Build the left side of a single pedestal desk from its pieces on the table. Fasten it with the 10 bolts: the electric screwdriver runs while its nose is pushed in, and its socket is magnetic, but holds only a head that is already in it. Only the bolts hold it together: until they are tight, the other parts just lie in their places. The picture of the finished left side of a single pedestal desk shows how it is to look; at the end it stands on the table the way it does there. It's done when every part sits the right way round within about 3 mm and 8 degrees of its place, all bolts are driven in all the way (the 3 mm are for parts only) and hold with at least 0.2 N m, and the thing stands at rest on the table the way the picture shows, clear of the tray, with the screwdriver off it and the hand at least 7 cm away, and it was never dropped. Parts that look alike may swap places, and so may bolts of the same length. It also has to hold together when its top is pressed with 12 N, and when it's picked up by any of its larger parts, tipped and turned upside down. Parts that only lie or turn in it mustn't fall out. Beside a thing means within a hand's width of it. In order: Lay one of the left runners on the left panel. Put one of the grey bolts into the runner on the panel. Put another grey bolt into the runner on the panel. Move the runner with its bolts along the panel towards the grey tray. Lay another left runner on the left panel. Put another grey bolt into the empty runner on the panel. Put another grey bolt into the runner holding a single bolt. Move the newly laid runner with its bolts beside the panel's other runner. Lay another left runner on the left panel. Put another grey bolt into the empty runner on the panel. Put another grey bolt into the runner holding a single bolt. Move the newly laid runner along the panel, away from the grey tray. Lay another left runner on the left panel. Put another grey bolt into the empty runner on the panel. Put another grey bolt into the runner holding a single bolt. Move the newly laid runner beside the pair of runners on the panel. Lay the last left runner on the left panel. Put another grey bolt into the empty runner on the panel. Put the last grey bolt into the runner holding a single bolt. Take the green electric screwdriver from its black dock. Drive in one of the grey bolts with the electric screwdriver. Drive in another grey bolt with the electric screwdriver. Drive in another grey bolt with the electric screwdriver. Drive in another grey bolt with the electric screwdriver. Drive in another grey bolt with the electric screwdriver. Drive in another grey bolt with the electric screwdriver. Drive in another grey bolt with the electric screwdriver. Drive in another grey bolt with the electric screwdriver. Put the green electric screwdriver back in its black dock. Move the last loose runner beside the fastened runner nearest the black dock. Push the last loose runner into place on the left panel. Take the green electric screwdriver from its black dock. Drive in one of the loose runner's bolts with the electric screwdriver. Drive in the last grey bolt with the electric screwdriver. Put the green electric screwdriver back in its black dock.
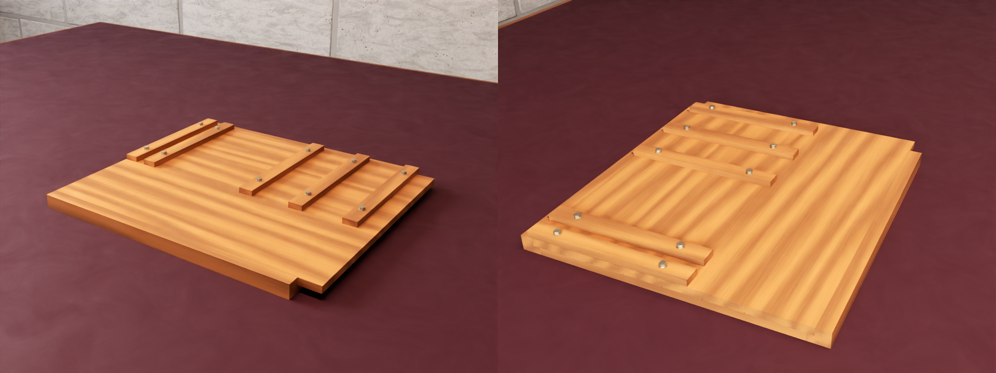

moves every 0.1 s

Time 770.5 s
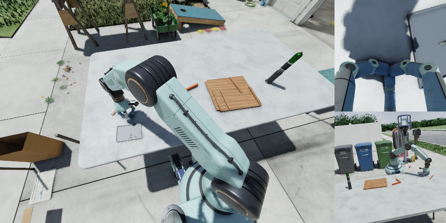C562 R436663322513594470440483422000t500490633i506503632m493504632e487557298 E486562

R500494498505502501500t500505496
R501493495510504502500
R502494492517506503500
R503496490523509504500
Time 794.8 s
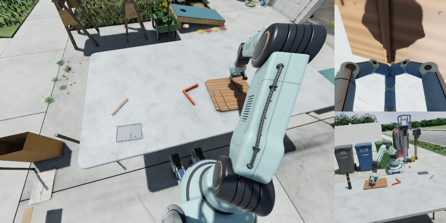C562 R613650397525594522406519528000t500491632i507503633m493504632e569545315 E486562

R452501480494493500500
R451501479493494501500
R452501480493494501500
R452502479493493501500
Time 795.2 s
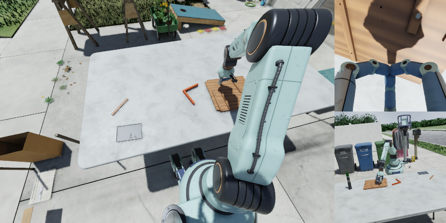C562 R591650388523596516404521516000t500491632i507503633m493504632e559537311 E486562

R453502479493493501500
R452502479494493501500
R452502480494493501500
R452502479493494502500
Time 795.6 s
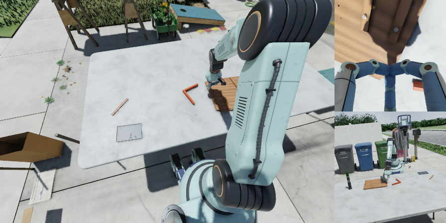C562 R570651378521597510402521504000t500491632i507503633m493504632e549533308 E486562

R452502479493494502500
R452502480494493502500
R452501481494493502500
R452501480494493502500
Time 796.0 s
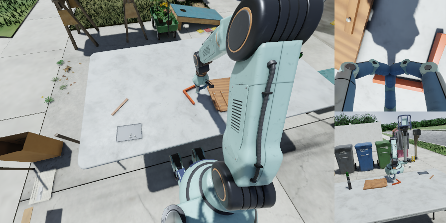C562 R549652369519598503402519492000t500491632i507503633m494504632e541530305 E486562

R451502480494493502500m502499498
R453502481494494502500
R453502481494494503500i494496495
R453502480494493503500
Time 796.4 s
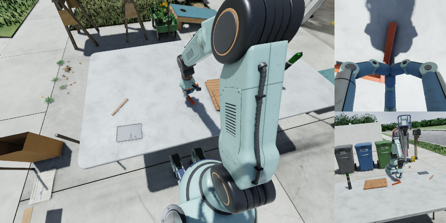C562 R528652360516599496403515481000t500491632i506503633m493504632e533530303 E486562

R452501479494493503500
R452500479494493503500
R451501480494493503500
R452502481494493503500
